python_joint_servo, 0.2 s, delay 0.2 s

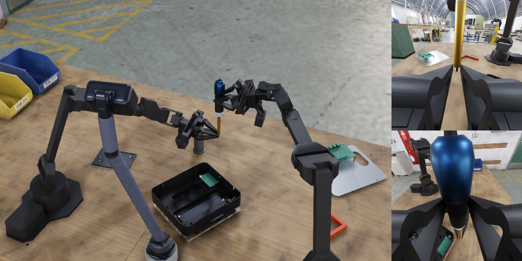R joints 36 18 68 66 63 105, 408 -15 348, -9 94 -33, 100 9 0, 29. L joints 39 25 96 105 50 56, 409 -7 192, 4 -99 -15, -100 -4 -1, 11. Camera -810 -521 1282, 70 34 -63, 42 -91 -2
right.servo_j([0.623, 0.322, 1.181, 1.156, 1.097, 1.827])
right.gripper.move(0.029)
left.servo_j([0.681, 0.433, 1.670, 1.839, 0.875, 0.982])
left.gripper.move(0.011)

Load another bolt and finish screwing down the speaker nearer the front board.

right.servo_j([0.623, 0.271, 1.263, 1.166, 1.087, 1.798])
right.gripper.move(0.024)
left.servo_j([0.643, 0.416, 1.706, 1.778, 0.932, 0.958])
